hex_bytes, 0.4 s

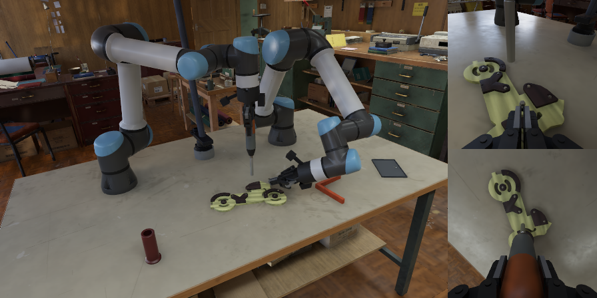R 63 400 979, 1 100 -1, 20 0 98, 35. L 150 610 964, -83 43 35, 36 -5 93, 2. Camera 1445, -3 44 90, 100 7 0

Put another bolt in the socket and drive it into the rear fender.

800800800800800800FCB8FF73DA4F7948E58B5FFF
